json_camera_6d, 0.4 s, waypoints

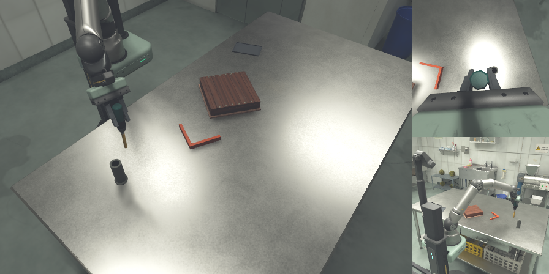R -264 -52 945, 27 88 39, -77 44 -45, 29. Base. Camera 933, 0 -66 -75
{"arm": {"position": [-0.264, -0.052, 0.945], "rotation": [0.571, 0.178, -0.801, -0.774, 0.442, -0.453], "gripper": 0.029}, "base": [0.000, 0.000, 0.000]}

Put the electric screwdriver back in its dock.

{"arm": {"position": [-0.299, 0.000, 0.922], "rotation": [0.560, 0.181, -0.809, -0.773, 0.466, -0.431], "gripper": 0.000}, "base": [0.000, 0.000, 0.000]}
